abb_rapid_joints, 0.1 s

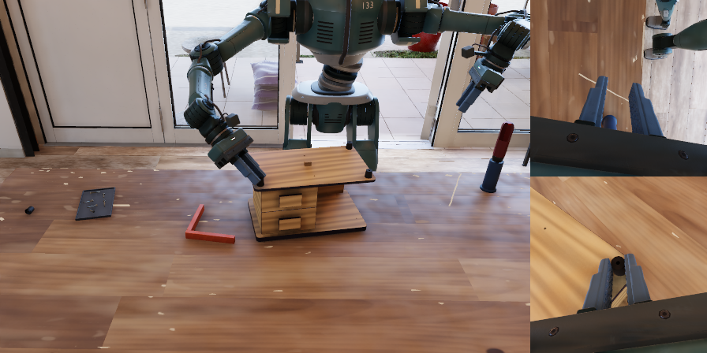R joints 69 42 -72 52 -56 57 -71, 655 -259 190, 38 69 -62, 87 -49 0, 16. L joints 81 75 -74 107 -69 89 -67, 399 303 277, -6 -37 -93, -99 17 0, 26. Torso joints 425. Base. Camera 1563 -218 753, -85 -2 -53, -3 100 0
T_ROB_R: MoveAbsJ [69.1,42.2,-72.0,51.6,-55.6,57.0,-71.1], vmax, fine, tool0;
T_ROB_R: g_MoveTo 15.7;
T_ROB_L: MoveAbsJ [81.1,74.6,-74.2,107.0,-69.5,89.0,-66.6], vmax, fine, tool0;
T_ROB_L: g_MoveTo 26.5;
Set_torso [424.9];
Set_base [0.0,0.0,0.0];

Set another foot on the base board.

T_ROB_R: MoveAbsJ [68.7,42.0,-71.9,51.1,-55.5,56.9,-71.6], vmax, fine, tool0;
T_ROB_R: g_MoveTo 0.4;
Set_base [0.2,0.0,0.0];
